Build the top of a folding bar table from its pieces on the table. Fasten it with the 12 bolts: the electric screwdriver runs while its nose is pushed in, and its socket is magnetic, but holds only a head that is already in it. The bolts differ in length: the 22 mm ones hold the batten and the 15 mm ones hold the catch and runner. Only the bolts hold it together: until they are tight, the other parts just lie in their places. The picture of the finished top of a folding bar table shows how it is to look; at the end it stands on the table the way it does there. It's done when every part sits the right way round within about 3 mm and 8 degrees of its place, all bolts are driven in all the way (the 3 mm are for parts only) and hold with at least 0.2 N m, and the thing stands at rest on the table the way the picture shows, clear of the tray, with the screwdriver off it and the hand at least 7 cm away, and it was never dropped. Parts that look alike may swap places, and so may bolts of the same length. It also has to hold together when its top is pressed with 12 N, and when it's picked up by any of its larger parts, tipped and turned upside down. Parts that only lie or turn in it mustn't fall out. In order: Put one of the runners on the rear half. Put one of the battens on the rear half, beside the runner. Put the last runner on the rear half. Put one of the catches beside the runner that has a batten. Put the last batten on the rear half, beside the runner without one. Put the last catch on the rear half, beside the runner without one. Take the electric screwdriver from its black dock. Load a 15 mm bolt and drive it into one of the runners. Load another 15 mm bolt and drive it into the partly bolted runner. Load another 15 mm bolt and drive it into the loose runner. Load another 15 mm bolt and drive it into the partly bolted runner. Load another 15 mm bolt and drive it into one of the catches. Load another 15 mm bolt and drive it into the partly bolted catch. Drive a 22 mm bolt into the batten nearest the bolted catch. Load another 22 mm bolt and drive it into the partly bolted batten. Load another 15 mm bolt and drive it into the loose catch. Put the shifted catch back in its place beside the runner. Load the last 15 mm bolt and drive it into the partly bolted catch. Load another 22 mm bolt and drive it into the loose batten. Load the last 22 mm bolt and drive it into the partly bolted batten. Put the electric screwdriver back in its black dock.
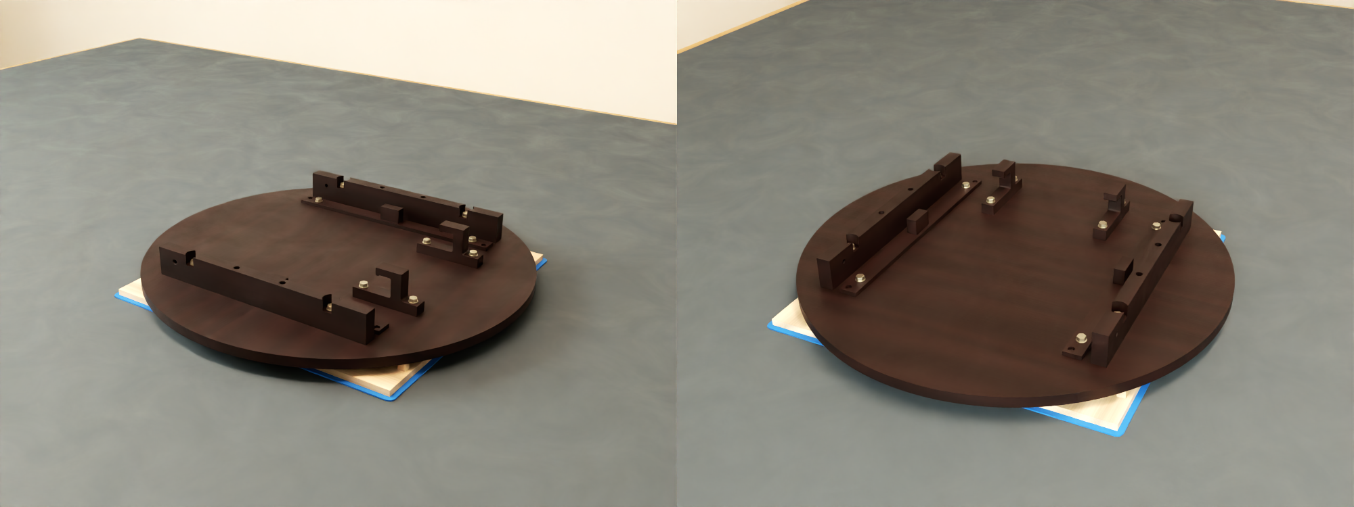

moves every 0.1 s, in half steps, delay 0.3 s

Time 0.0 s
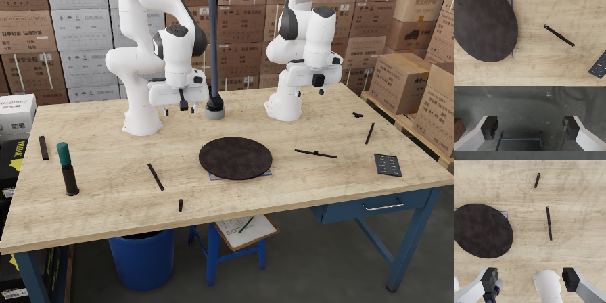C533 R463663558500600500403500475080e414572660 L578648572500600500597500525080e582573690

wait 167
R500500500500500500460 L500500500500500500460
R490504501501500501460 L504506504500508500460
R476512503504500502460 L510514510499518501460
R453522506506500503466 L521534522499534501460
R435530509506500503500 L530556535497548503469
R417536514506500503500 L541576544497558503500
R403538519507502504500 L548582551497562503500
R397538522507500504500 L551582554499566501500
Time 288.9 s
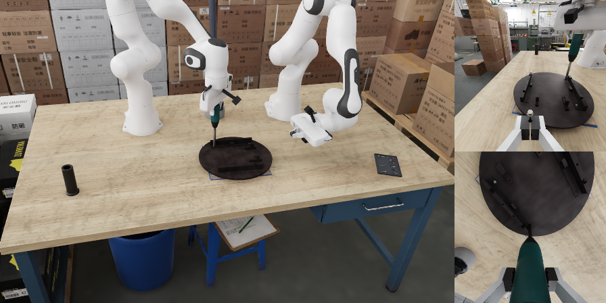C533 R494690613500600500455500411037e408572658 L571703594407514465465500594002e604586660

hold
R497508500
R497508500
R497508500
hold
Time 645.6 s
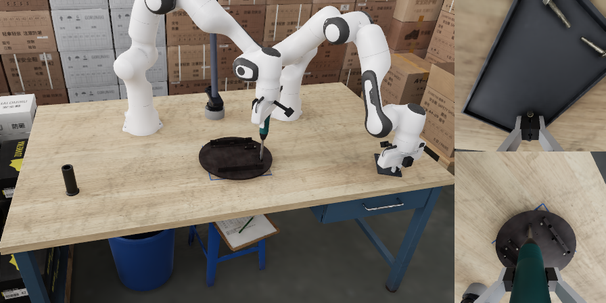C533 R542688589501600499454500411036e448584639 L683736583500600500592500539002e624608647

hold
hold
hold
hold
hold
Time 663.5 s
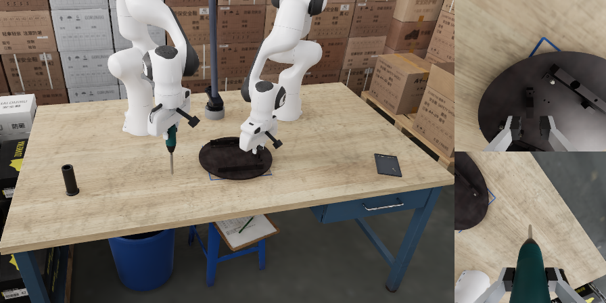C533 R457673539500600500454500411036e414574639 L539722592500600500430500428022e572585659

hold
hold
hold
hold
hold
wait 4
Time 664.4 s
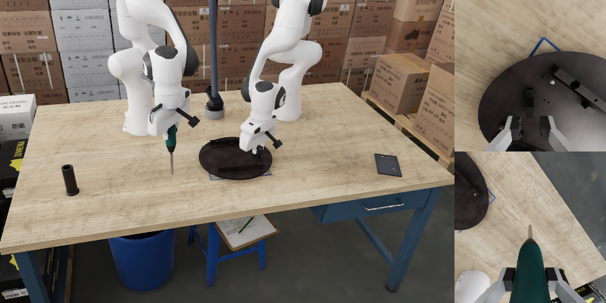C533 R457673539500600500454500411036e414574639 L539722592500600500430500428022e572585659

hold
hold
L500502500
L500510500
L501518501
L501522501
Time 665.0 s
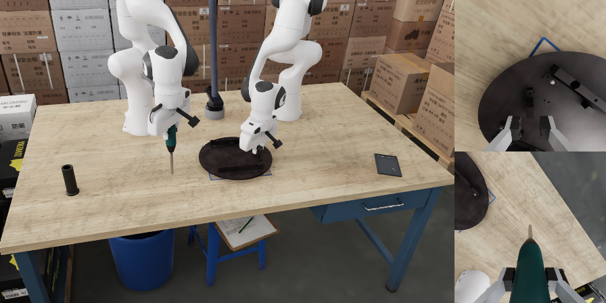C533 R457673539500600500454500411036e414574639 L539722592500600500430500428022e572585659

L499520501
L499516501
L500510500
L500508500
hold
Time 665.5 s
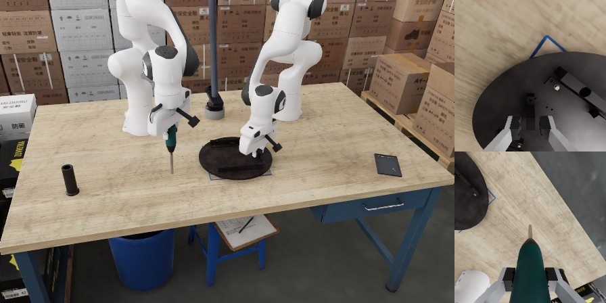C533 R457673539500600500454500411036e414574639 L539727592500600500430500428022e571587656

hold
hold
L500500500500500500478
hold
hold
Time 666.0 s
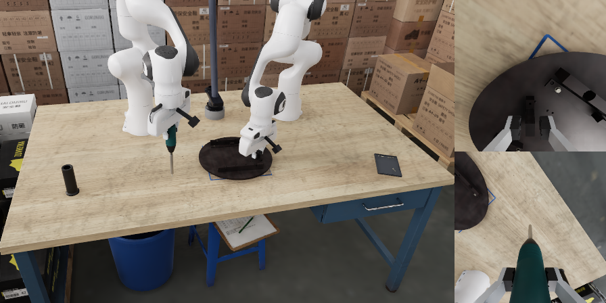C533 R457673539500600500454500411036e414574639 L539728592500600500430500428022e571588654

hold
hold
hold
hold
hold
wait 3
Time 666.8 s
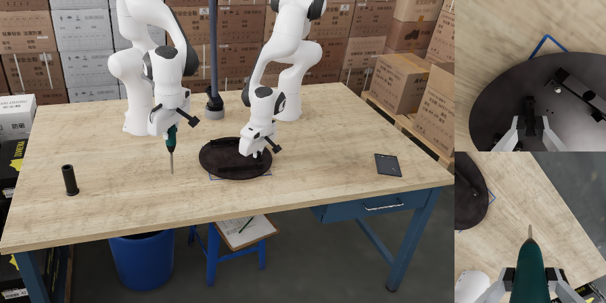C533 R457673539500600500454500411036e414574639 L539728592500600500430500428009e571588654

hold
hold
hold
hold
hold
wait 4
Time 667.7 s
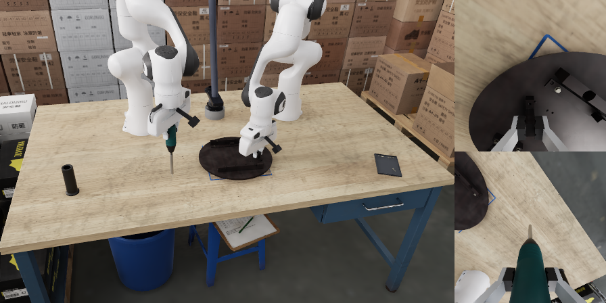C533 R457673539500600500454500411036e414574639 L539728592500600500430500428009e571588654

hold
hold
hold
hold
hold
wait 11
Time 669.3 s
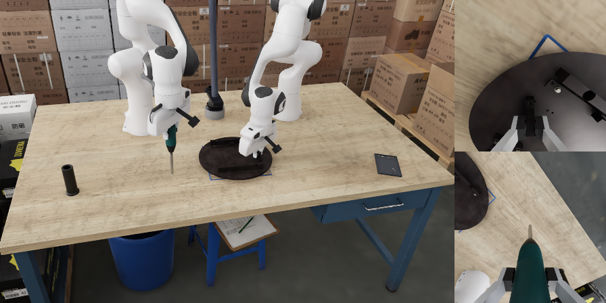C533 R457673539500600500454500411036e414574639 L539728592500600500430500428009e571588654

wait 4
L500496500
L501484501500498500500
L501474499500490500500
L500474497500472500500
L499484496500454500500
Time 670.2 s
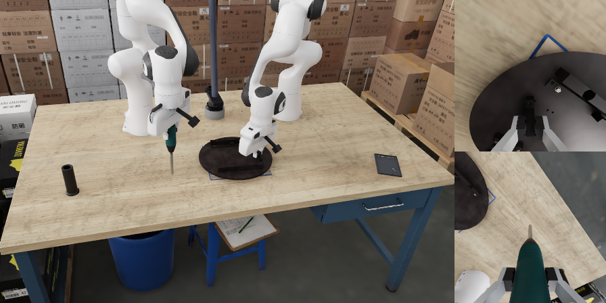C533 R457673539500600500454500411036e414574639 L539728592500600500430500428009e571588654

L496492493500444500500
L495494489499440499500
L495492489497438500500
L496492490497436500500
L497494491499438501500
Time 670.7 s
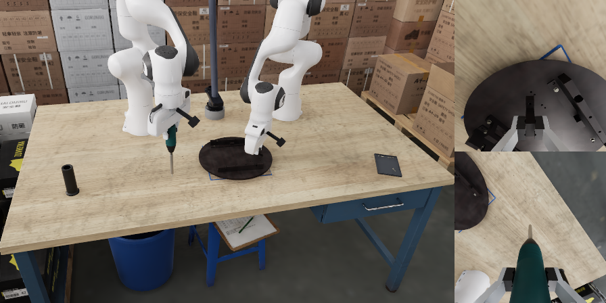C533 R457673539500600500454500411036e414574639 L539723591500600500455500411009e571585658

L497502494499444501500
L499518496500466500500
L501528499500486500500
L500524500500496500500
L500512500
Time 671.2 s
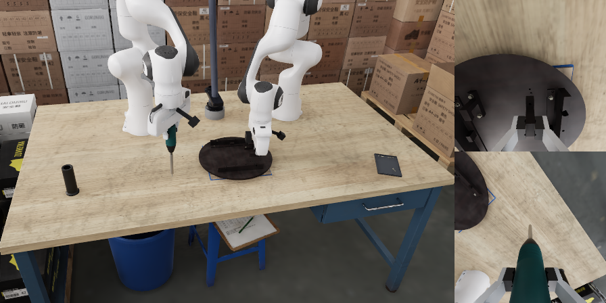C533 R457673539500600500454500411036e414574639 L538722589500600498514498401009e568585659

hold
hold
L500500500
hold
L500500500500498500500
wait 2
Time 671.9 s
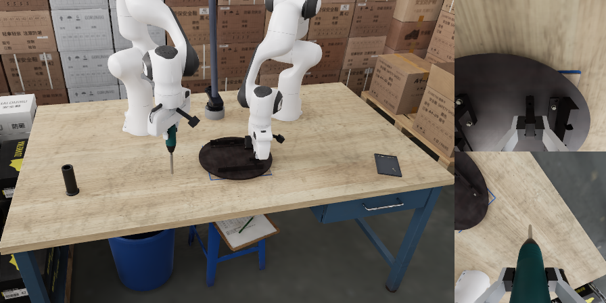C533 R457673539500600500454500411036e414574639 L538726588500600498517499402009e566588656

hold
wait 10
L500502500
L501506499
L501508499
L500508500
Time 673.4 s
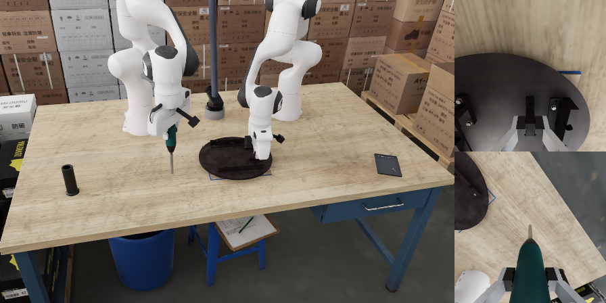C533 R457673539500600500454500411036e414574639 L538726588500600498518498402009e566588656

L500506500
L500506500
hold
L499506501
hold
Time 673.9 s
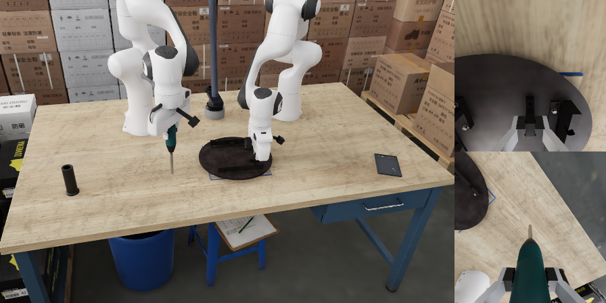C533 R457673539500600500454500411036e414574639 L538728588500600498518498402009e566589655

hold
hold
hold
hold
hold
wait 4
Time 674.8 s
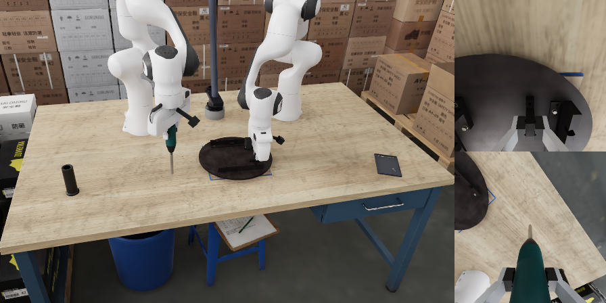C533 R457673539500600500454500411036e414574639 L538728588500600498518498402009e565589655

hold
hold
hold
hold
hold
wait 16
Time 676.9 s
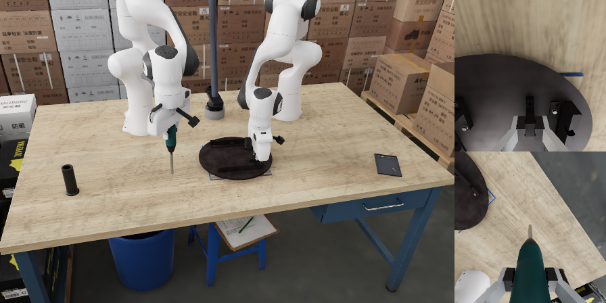C533 R457673539500600500454500411036e414574639 L538728588500600498518498402009e565589655

hold
hold
hold
hold
hold
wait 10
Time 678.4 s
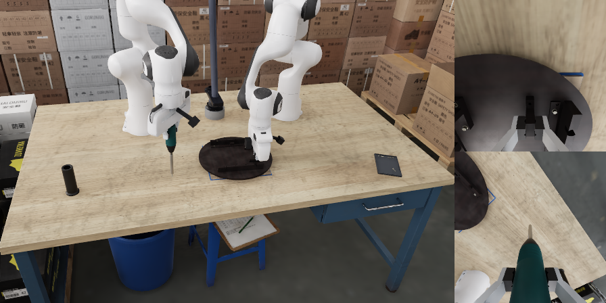C533 R457673539500600500454500411036e414574639 L538728588500600498518498402009e565589655

hold
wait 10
L500506500500500500515
L500506500500500500512
hold
L499504501
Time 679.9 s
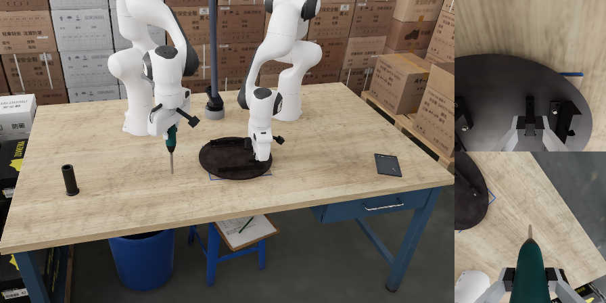C533 R457673539500600500454500411036e414574639 L538728588500600498518498402009e565589655

hold
L500488500
L501470501
R510500505 L508460500500496500500
R524502514 L521460499501490499500
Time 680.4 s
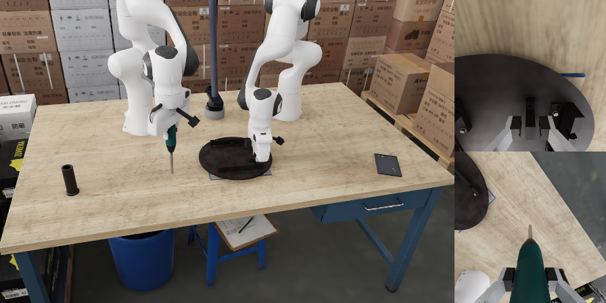C533 R457673539500600500454500411036e414574639 L538729588500600498518498402021e565589654

R544504530499500501500 L552470500506480497500
R562504543 L585482503507472496488
R579506555 L607498504506470495500
R587506561 L613506501503470494500
R593502564 L615508500504468496500
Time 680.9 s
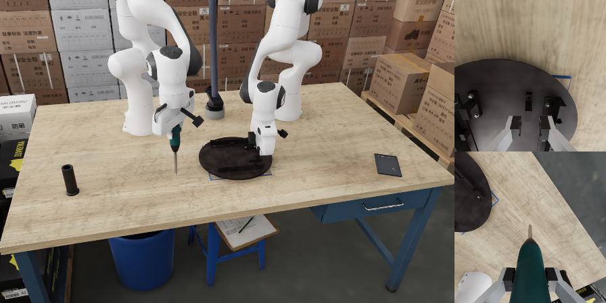C533 R462674541500600500454500411036e415574640 L543721588501600500525499403021e569584661

R597492563499500499500 L612506497503468497500e520500495
R596486564 L613506492502466496500
R591484565 L614508490500466494500
R591484568 L616510490500466494500
R593484567 L613510492500466494500
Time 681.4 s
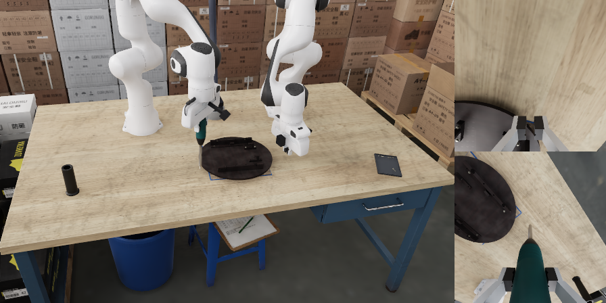C533 R485675557500600499454499411036e417574642 L572721588504600504552502414009e576583661

R594484565 L612508497499464496500
R591488562 L610502498499462496500
R591492560501498499500 L610498498497462497500
R593498555 L610500501497462497500
R579514546 L612502499497462497500
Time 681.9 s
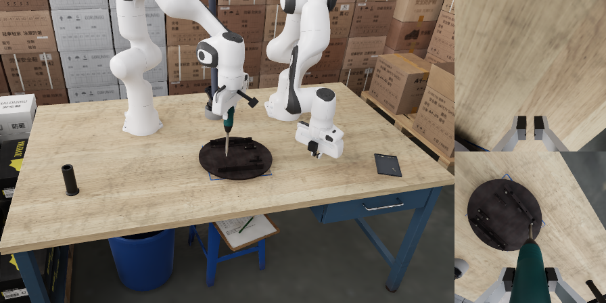C533 R507672573500600499454499411036e423574644 L599723587506600506574500432009e583585657

R556536533 L611504495497460497500
R529550517e537512496 L612506494496460498500
R513552505 L616504495496460498500
R502540496500500497500 L618502497496460498500
R497524494 L616502495494460500500e535530476
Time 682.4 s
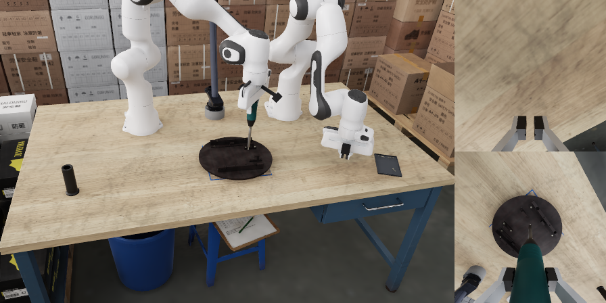C533 R530674587500600499454499411036e433577642 L631724586505600506594497466009e591589652

R497510497 L615504494494458500500
L613504492494458500500
L611510492494458503500
R500498500 L602518492493456504500
L574528494494464503500
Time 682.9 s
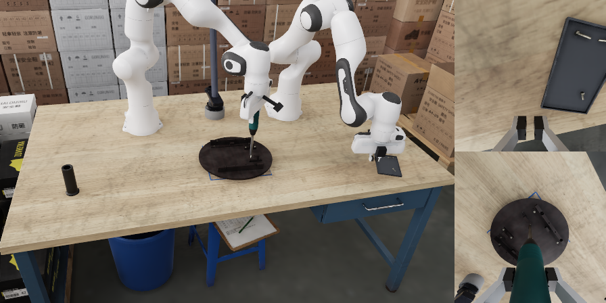C533 R532683587502600500454500411036e438579641 L661725584503600504600497503009e601596646

L537532498496476501500
L510530499
L500520500499498499500
L497510500
hold
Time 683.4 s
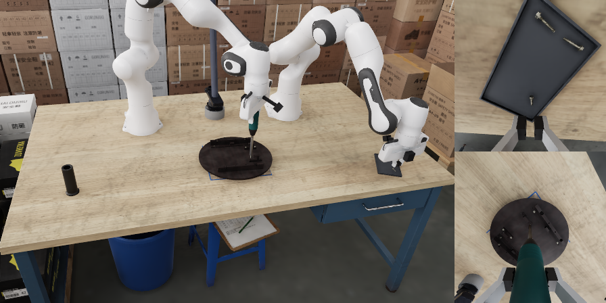C533 R531683587501600500454500411036e438579641 L683730583499600500593500536009e612607641

hold
hold
hold
hold
hold
hold
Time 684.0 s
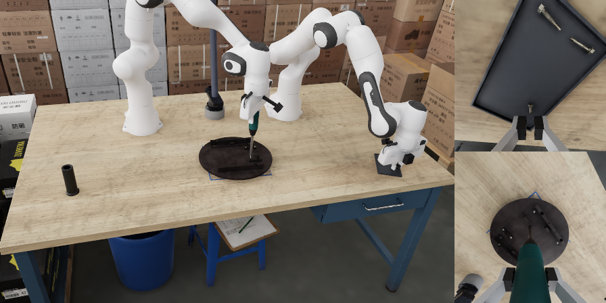C533 R532683587501600500454500411036e438579641 L683733583500600500593500537009e612608640

hold
hold
hold
hold
hold
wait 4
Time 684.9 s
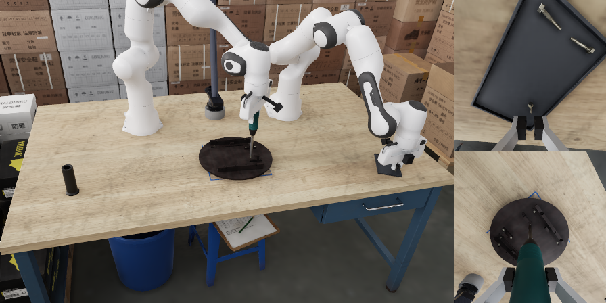C533 R532683587501600500454500411036e438579641 L683733583500600500593500537009e612608640

hold
hold
hold
hold
hold
hold
